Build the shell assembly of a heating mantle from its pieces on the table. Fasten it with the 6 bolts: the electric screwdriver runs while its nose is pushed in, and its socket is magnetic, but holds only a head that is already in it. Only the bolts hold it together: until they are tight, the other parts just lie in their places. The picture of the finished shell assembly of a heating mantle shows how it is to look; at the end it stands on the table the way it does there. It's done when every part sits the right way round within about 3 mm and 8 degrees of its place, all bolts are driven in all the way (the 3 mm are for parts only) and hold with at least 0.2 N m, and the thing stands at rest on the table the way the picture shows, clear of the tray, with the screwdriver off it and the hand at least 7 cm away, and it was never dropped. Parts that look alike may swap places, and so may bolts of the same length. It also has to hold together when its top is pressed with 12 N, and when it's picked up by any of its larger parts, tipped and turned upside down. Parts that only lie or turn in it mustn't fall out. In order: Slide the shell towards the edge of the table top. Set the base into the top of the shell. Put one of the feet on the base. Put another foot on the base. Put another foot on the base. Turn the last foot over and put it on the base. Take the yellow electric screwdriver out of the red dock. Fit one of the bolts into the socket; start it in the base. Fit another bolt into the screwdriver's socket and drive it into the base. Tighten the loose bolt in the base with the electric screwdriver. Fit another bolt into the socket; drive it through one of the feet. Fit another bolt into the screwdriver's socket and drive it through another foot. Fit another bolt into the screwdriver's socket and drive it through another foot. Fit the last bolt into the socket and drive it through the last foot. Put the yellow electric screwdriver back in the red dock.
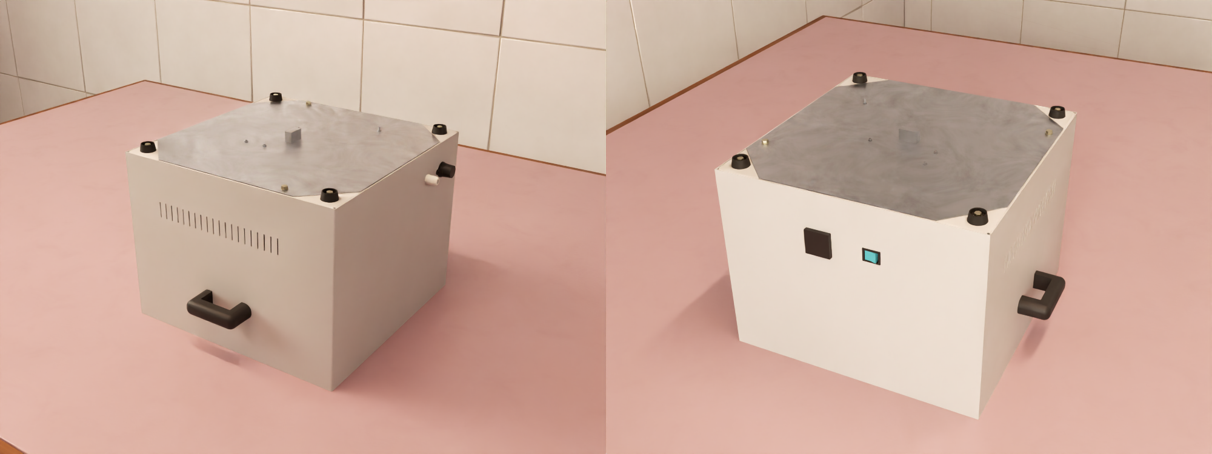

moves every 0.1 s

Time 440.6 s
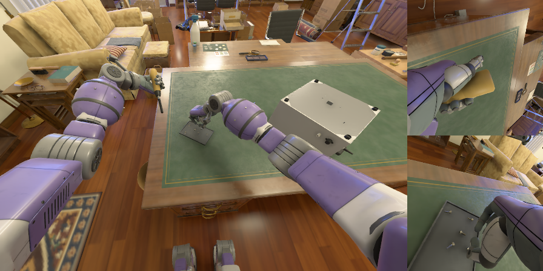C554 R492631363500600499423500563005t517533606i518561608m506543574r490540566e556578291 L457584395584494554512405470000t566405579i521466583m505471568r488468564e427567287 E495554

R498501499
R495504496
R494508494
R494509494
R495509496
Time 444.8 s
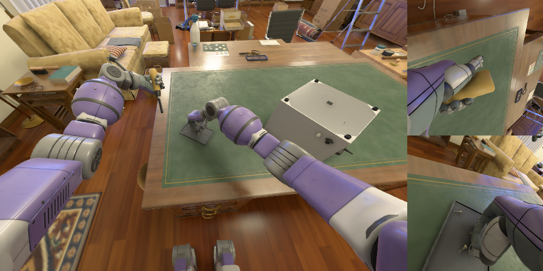C554 R489636361499600500423500563000t517539607i519553608m506543574r490540566e554581288 L457584395584494554512405470000t566405579i521466583m505471568r488468564e426567287 E495554

Rt501504497i501496497m500500497r500500497
Ri501496498
R500501500m500500497r500500497
Rm500500497r500500497
Rm500500497
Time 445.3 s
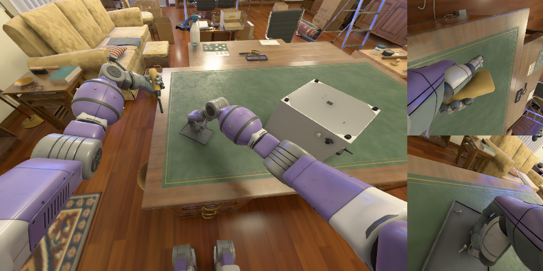C554 R489636361499600500423500563000t518539606i520552607m506543570r490540562e553581288 L457584395584494554512405470000t566405579i521466583m505471568r488468564e426567287 E495554

Rm500500497r500500497
Rm500500497r500500497
Rm500500497
Rm500500497r500501497
hold
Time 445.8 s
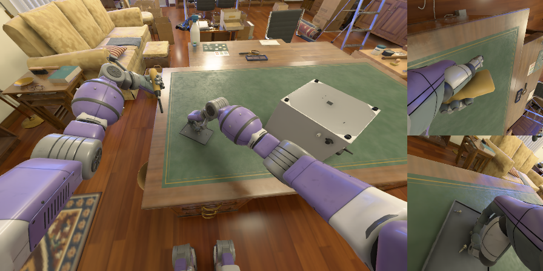C554 R489636361499600500423500563000t518539606i520552607m507543565r490540558e553581288 L457584395584494554512405470000t566405579i521466583m505471568r488468564e426567287 E495554

Rm500501498
Rr500501499
R500496500r500502499
R500489499500501500500m500501499
R502487498500509500500
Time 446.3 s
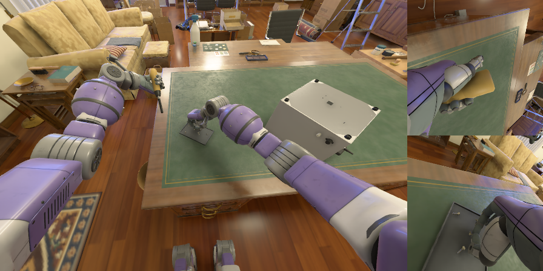C554 R489633360499600500424500565000t518539606i520552607m506545563r490543556e554581288 L457584395584494554512405470000t566405579i521466583m505471568r488468564e426567287 E495554

R504491494500519500500
R505496492500527500500
R505498492500530500500
R505500492500529500500
R505500491500529500500
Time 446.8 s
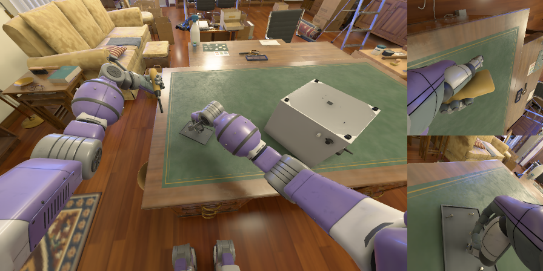C554 R492632356499600499463500593000t518539606i520552608m506545563r490543556e555588281 L457584395584494554512405470000t566405579i521466583m505471568r488468564e426567287 E495554

R505500491500529500500
R505500491500530499500
R504500491500530499500
R504500491500529499500i500496497
R504501491500529499500
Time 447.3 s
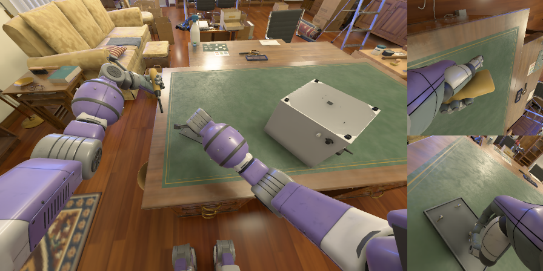C554 R495632352499600500516500599000t518539606i519552608m507545562r490543556e546593274 L457584395584494554512405470000t566405579i521466583m505471568r488468564e426567287 E495554

R504501491500529499500e478501495
R503501490500530499500
R503500490500530499500e482496503
R504500490499529500500e489491512
R505500492499529500500e493488517
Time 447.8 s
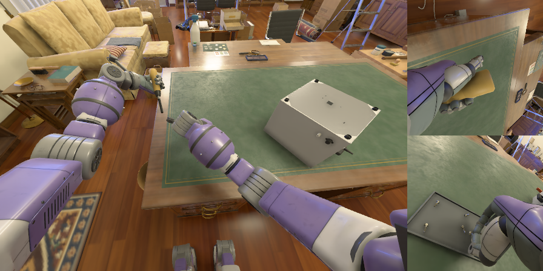C554 R497632347499600500565500576000t518539606i519552607m507545562r490543556e536592275 L457584395584494554512405470000t566405579i521466583m505471568r488468564e427568287 E495554

R504500492500529500500e492486518 L500499500
R504500491500529499500e491485517
R504500491499529499500e489485516
R504502492499528500500e488486513
R503505494499520500500e491490509
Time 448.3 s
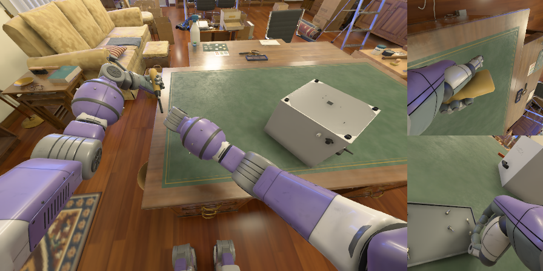C554 R499633343500600500594500535000t518539606i519552607m507545562r490543556e532585282 L457584395584494554512405470000t566404579i521466583m505471568r488468564e426568287 E495554

R501508497500510500500
R500510499500503500500t500503499e499498502
R500508500i501495497
R500504500
hold
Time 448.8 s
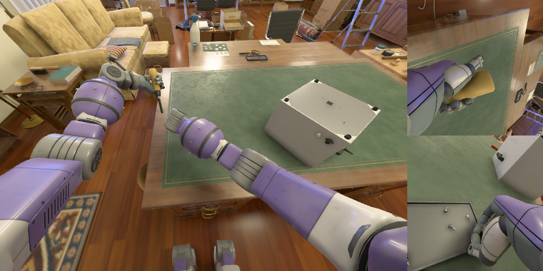C554 R499636343500600501596499530000t518539606i519552607m507545562r490543556e530584284 L457584395584494554512405470000t566404579i521466583m505471568r488468564e426567287 E495554

R500502500i501497498m500500501r500500501
Rm500499502
Rr500499502
hold
Rt500504498i500496498
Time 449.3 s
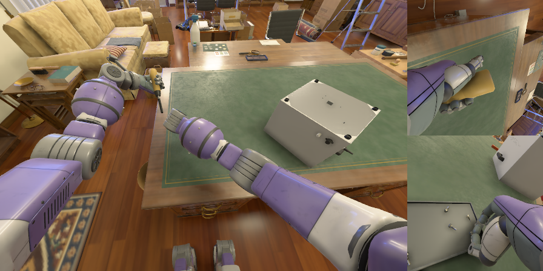C554 R499636343500600500595499530000t518539607i520552607m507544564r490542558e530584284 L457584395584494554512405470000t566404579i521466583m505471568r488468564e426567287 E495554

Rm500501499r500501499
hold
hold
R501501499m500500499r500500499
hold
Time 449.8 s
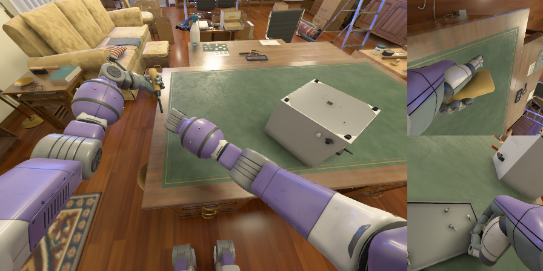C554 R499636343500600500595499530000t517539607i519551607m507545563r490543556e530584284 L457584395584494554512405470000t566404579i521466583m505471568r488468564e426567287 E495554

hold
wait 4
Re498503496
hold
hold
hold
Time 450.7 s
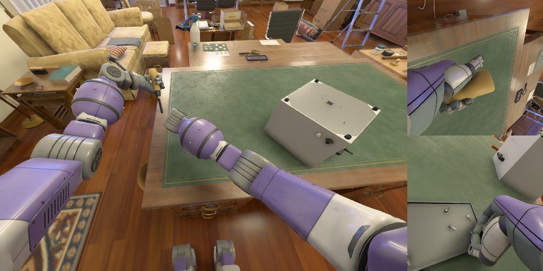C554 R499636343500600500595499530000t517538607i519551607m507545563r490543556e530584283 L457584395584494554512405470000t566404579i521466583m505471568r488468564e426567287 E495554

Rt500502499i500498499
Rt500499500i500501500
hold
Rt500498500i500502500
Rt500497500i499504501
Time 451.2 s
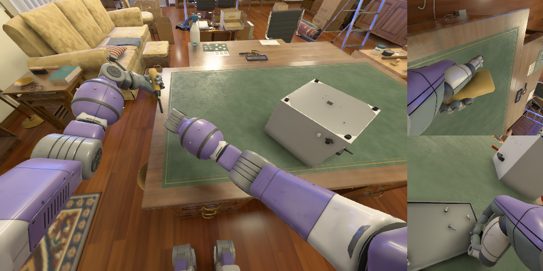C554 R499636343501600500595499530000t517537607i520551606m507545563r490543556e530584283 L457584395584494554512405470000t566404579i521466583m505471568r488468564e426567287 E495554

Rt500496501i499505501
Rt500495501i499507501
Rt500495501i499507501
Rt500495500
Ri499504501
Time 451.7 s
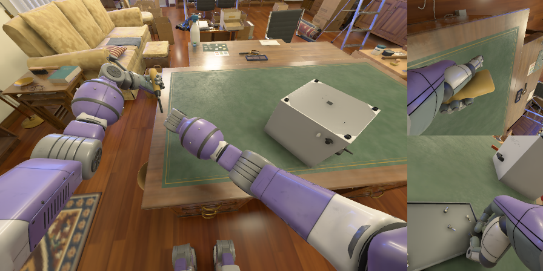C554 R499636343500600500595499530004t517533606i518558607m507545563r490543556e530584283 L457584395584494554512405470000t566404579i521466583m505471568r488468564e426567287 E495554

hold
Rt500499501i500501501m500499512r500497510
R500500500t500502499i500498499m500499510r500497509
R500497499t501504499i501496499m500499505r500499504
R500494499m500500497r500500497e504497504
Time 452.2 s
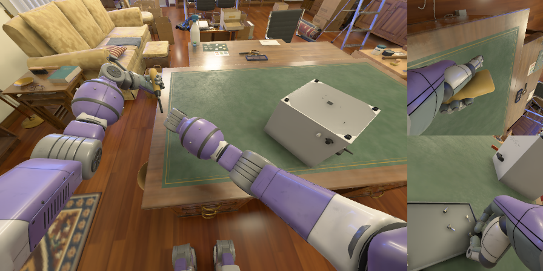C554 R499635342500600500595500530001t518535605i519557606m507544571r490540563e530584283 L457584395584494554512405470000t566404579i521466583m505471568r488468564e426567286 E495554

R500491500t500503499m500500497r500500497
R502489501500499501500t499500502i499503502m500500502r500500504
R504489501499496502500t499499502m499500506
R509493502499493505500m500500502e523504502
R516498503500489507500m500500502
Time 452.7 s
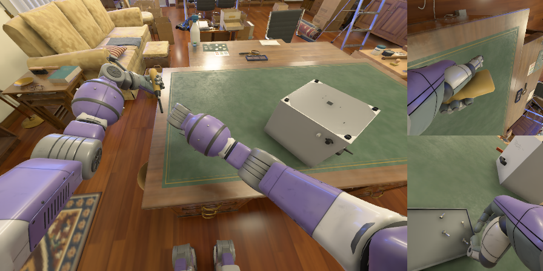C554 R502630343495600500593504537001t517535607i518559608m506543573r490541566e536584285 L457584395584494554512405470000t566404579i521466583m505471568r488468564e427567287 E495554

R519501504500487508500m500500501
R519502504499486509500
R519503505499486510500
R520503505499486510500
R520502505500486509500
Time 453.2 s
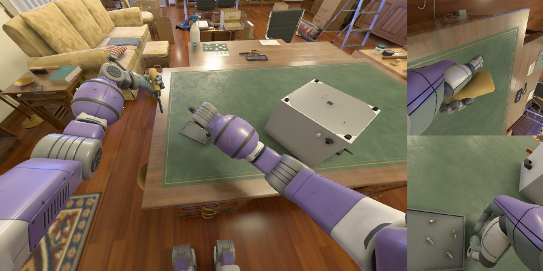C554 R512631345479598495578519559001t517535607i518559608m506543574r490541566e555588281 L457584395584494554512405470000t566404579i521466583m505471568r488468564e426567287 E495554

R519502505500486509500
R516502504500487508500
R515502503500489507500
R511501502500493505500
hold
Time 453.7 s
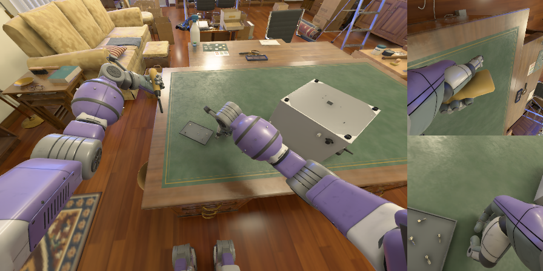C554 R518632347469595491563528572001t517535607i518559608m506543574r490541566e568588277 L457584395584494554512405470000t566404579i521466583m505471568r488468564e426567287 E495554

hold
R500500500500500500500
hold
hold
R500500500
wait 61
L502501500
L510507499499498503500
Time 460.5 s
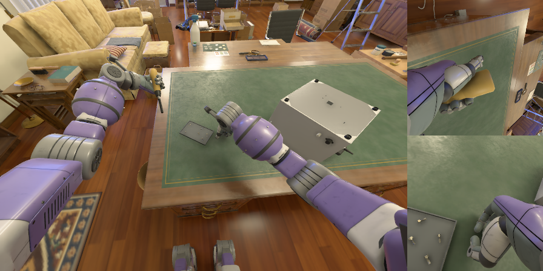C554 R518632347469595491563528572001t517535607i518559608m506543574r490541566e569588277 L458584395584494554513405470000t566404579i521466583m505471568r488468564e427568287 E495554

L519516498498497506500m500499495
L528522496497496508500
L533526496496495510500
L536527495496494510500
L536528495496494510500
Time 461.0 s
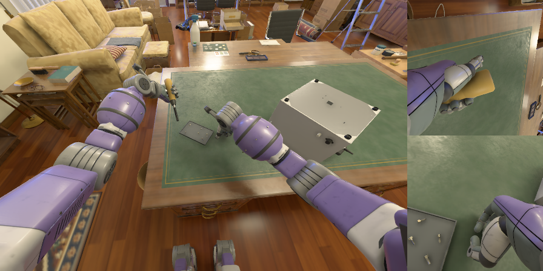C554 R518632347469595491563528572001t517535607i518559608m506543574r490541566e569588277 L473598393579510561530407477000t566404579i521466583m505471568r488468564e432574284 E495554

L536529494496494510500
L536528495496494511500e523505501
L534527495496494510500
L530524496497495509500
L526521497497496507500
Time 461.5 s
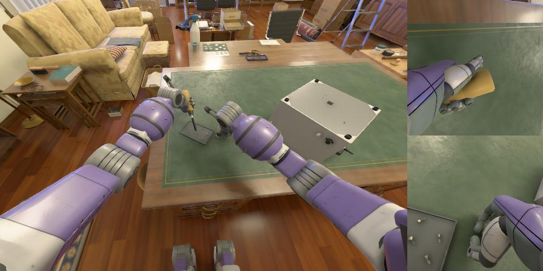C554 R518632347469595491563528572001t517535607i518559608m506543574r490541566e569588277 L491613391569526567547413485000t566404579i521466583m505471568r488469564e445577284 E495554

L518515498497497506500
L510507499
L503502499
hold
hold
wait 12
